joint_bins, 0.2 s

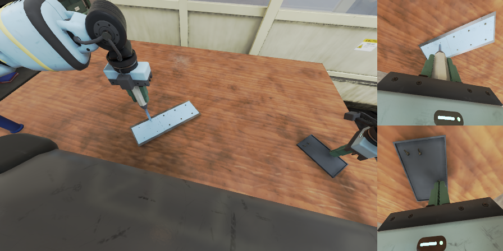R joints 97 74 -77 94 -97 81 -30, 479 -490 786, 0 0 -100, 76 -65 0, 2. L joints 125 54 -87 115 -85 94 72, 464 247 922, 0 0 -100, 17 -99 0, 30. Torso joints 358. Base. Camera 198 15 1244, 51 12 -85, 22 -97 0

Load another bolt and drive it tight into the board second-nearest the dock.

128 128 128 128 128 128 128 0 128 128 128 128 128 128 128 34 128 128 128 128
